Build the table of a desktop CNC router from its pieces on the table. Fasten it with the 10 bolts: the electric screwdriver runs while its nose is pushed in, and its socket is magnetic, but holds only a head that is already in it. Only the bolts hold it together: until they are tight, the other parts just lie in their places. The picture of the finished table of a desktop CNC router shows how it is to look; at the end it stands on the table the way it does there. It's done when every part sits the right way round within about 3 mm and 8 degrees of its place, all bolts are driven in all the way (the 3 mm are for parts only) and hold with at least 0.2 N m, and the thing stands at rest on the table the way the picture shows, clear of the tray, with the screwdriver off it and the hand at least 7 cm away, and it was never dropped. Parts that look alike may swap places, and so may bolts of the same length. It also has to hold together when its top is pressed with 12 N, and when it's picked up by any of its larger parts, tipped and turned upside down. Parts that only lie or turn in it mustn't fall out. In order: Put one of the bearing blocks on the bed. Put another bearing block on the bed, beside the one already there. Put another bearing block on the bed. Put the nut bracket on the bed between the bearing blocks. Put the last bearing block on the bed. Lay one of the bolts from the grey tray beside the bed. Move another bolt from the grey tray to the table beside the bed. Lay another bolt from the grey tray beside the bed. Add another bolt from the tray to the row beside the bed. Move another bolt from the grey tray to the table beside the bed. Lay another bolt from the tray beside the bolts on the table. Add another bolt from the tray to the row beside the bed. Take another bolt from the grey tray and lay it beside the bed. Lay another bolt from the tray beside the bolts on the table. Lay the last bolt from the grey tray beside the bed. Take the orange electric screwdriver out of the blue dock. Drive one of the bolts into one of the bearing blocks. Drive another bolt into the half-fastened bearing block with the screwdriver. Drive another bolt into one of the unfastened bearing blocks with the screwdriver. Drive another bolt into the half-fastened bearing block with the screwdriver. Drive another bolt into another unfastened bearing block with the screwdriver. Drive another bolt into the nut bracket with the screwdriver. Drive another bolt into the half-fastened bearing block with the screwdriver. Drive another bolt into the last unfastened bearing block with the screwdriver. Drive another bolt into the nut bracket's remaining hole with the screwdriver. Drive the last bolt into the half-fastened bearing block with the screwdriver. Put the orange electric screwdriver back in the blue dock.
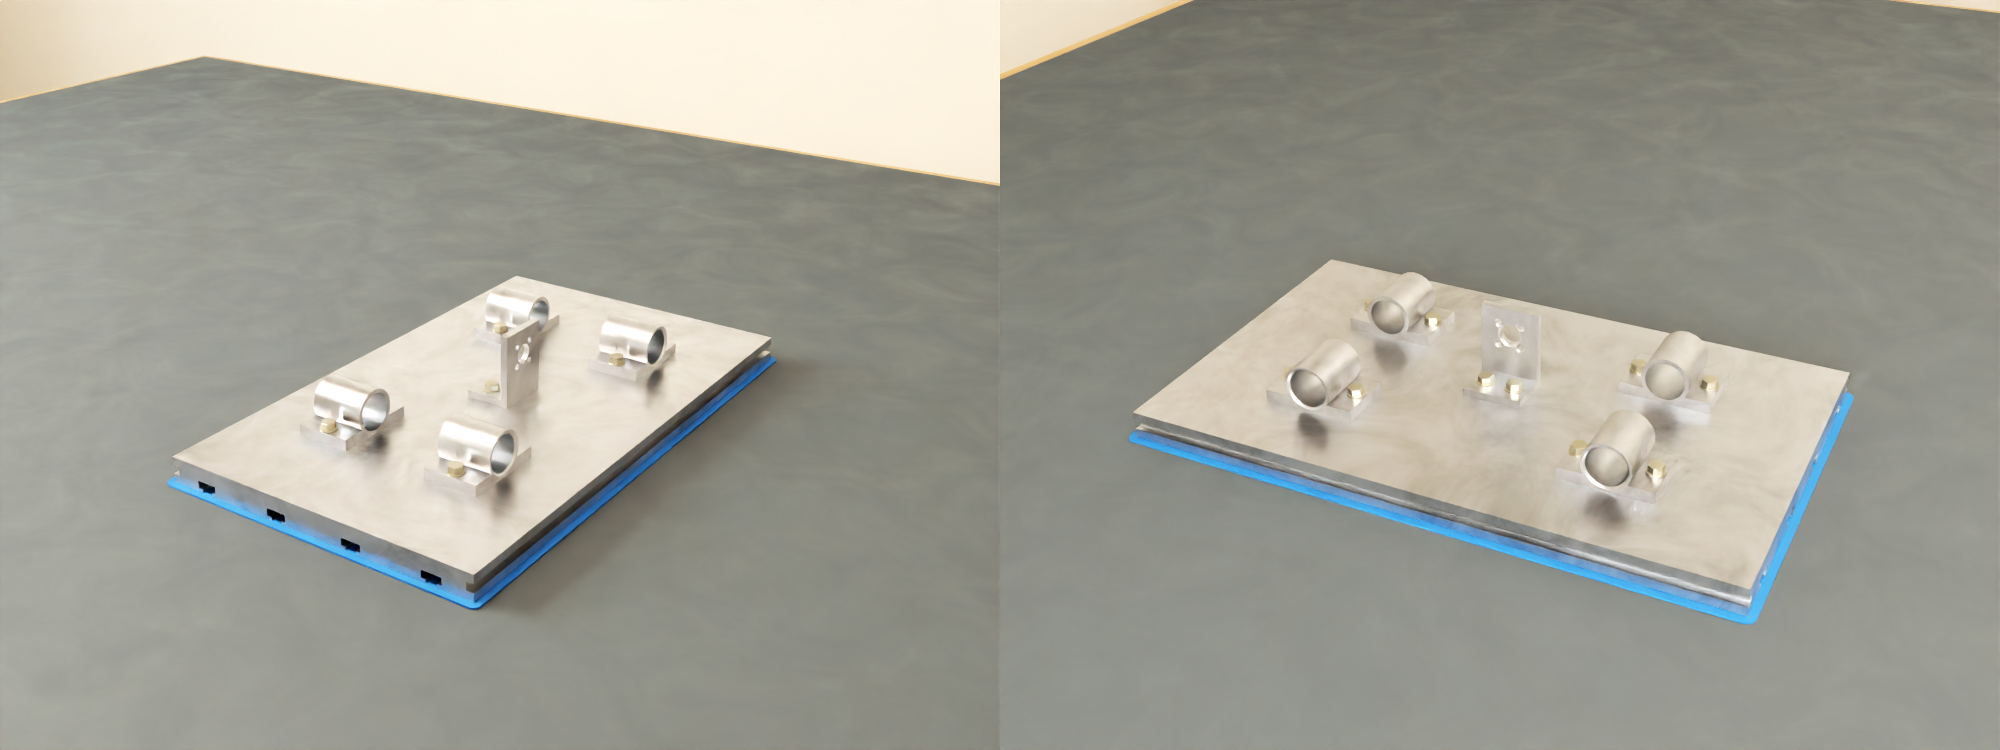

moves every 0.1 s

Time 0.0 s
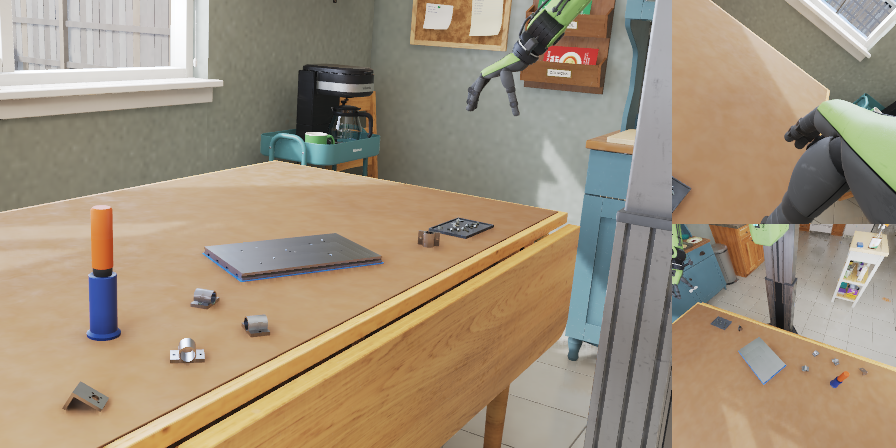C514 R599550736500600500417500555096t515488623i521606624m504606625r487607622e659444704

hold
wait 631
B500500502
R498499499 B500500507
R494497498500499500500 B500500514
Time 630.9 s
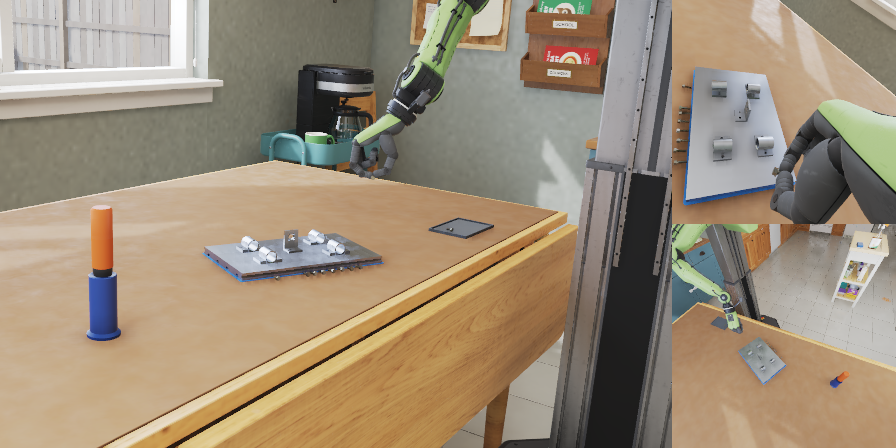C514 R523582649506598482400507504000t518538606i519551608m507545565r490542558e573486707

R500518457494488503500
R504518456492490503500
R507520456491491503500
R509524458492491503500
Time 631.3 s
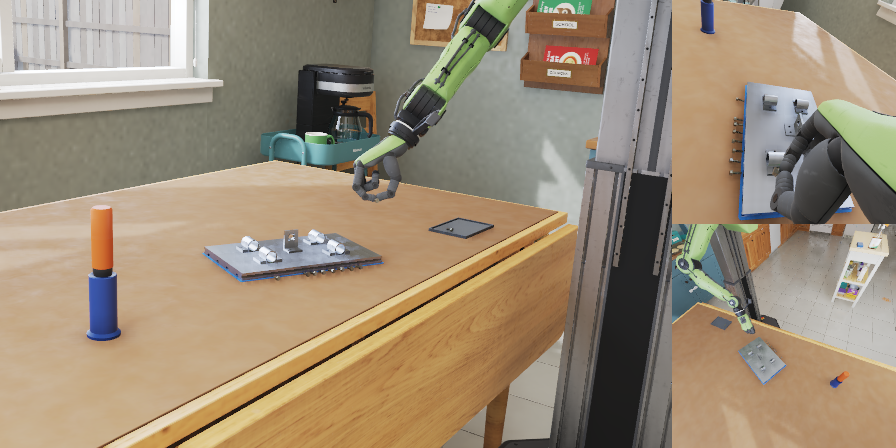C514 R525589632506597474401503489000t518538606i519551608m507545565r490542558e583504697

R507527464494490504500
R502531473497488507500
R498530483500487508500
R497526491503488508500
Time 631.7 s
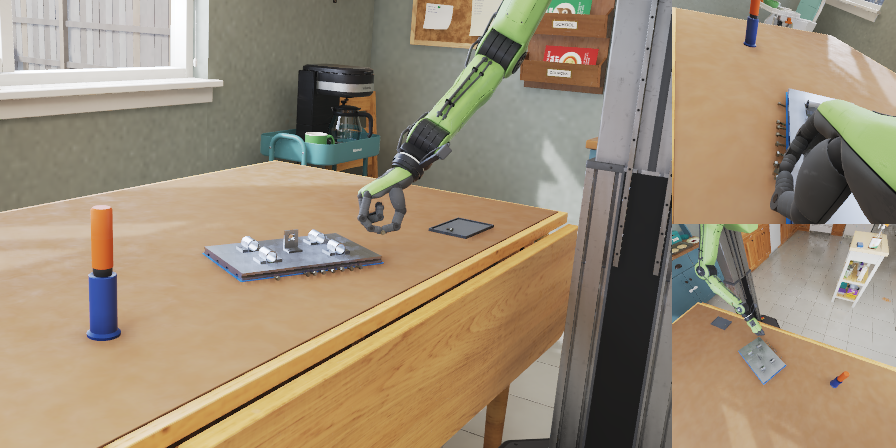C514 R527603618503595469405493471000t518538606i519551608m507545565r490542558e590515683

R495521497505489508500
R495517501506491507500
R495514503506492506500
R495512503505493506500
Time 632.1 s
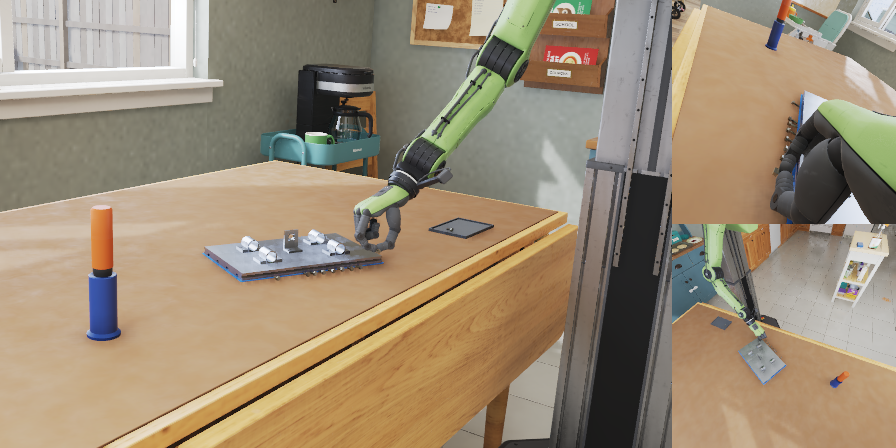C514 R525611617496597476411486457000t518538606i519551608m507545565r490542558e589519676

R495509504505494505500
R496507504504495504500
R497504502503497503500
hold
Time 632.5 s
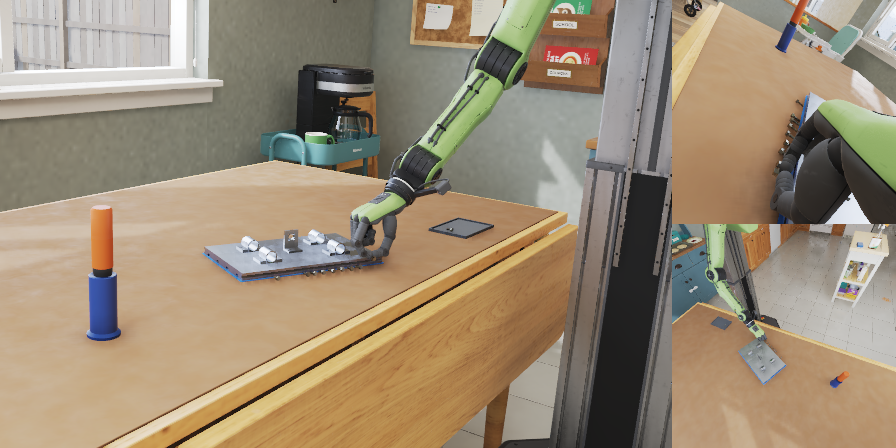C514 R523614619491598481415483450000t518538606i519551608m507545565r490542558e588520673

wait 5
R500500500
hold
R499502500
R499504500
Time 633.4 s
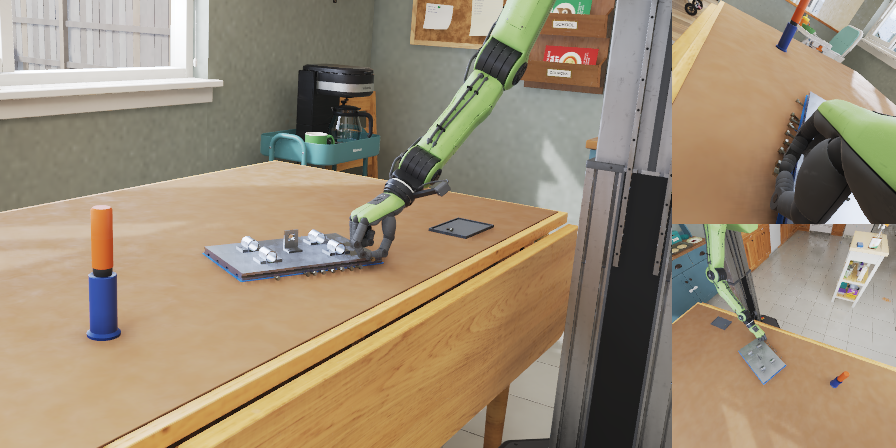C514 R523615619491598481416483449000t518538606i519551608m507545565r490542558e588520672

R499504500
R499504500
R500503500
R500503500
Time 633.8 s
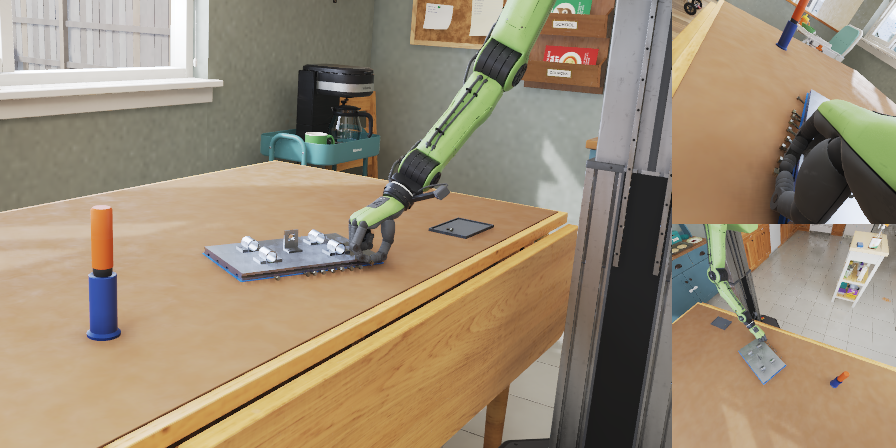C514 R522616619491598481416482449000t518538606i519551608m507545565r490542558e587521670

hold
R500502500t500502500i500497498
Rt500501500i500499499
Rt500499500i500501500
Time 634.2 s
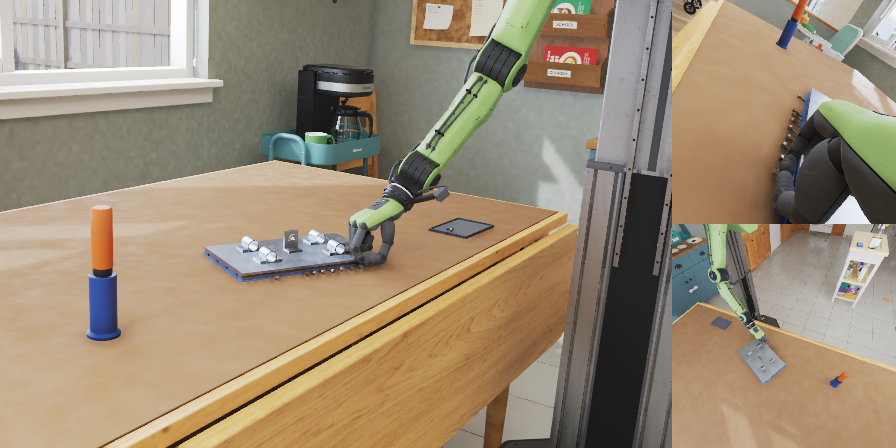C514 R522617619491598481415482450000t518538606i519551608m507545565r490542558e587521669

Rt500497500i500502500
Rt500496500i500504500
Rt500496500
hold
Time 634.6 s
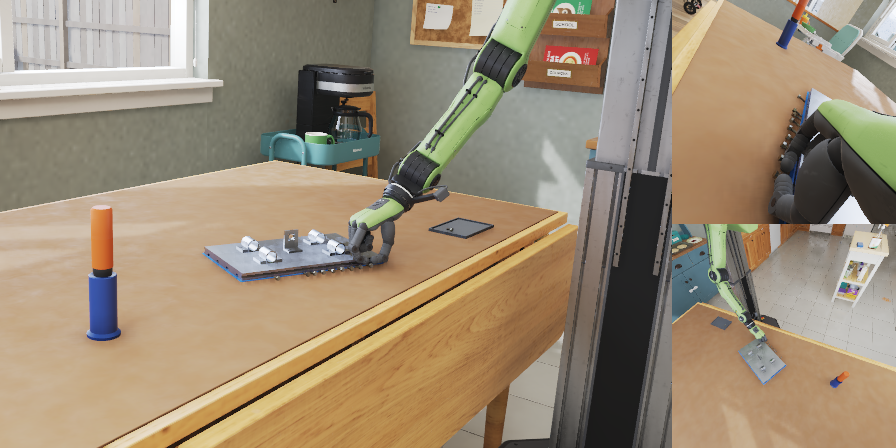C514 R522617619491598481416482450001t518534606i519555608m507545565r490542558e587521669

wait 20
R500499500
R501494500500499501500
R502488500499497502500t500498500i499505500m500499502r500499502
R504487502498495503500t500499500m500499505r500499505
